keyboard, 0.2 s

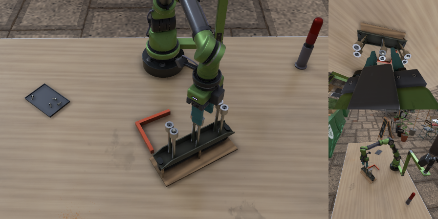R 91 723 572, 0 100 -1, -62 -1 -79, 42. Camera 956, -1 78 63, 100 2 0

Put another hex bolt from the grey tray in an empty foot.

> d1 f11 q1
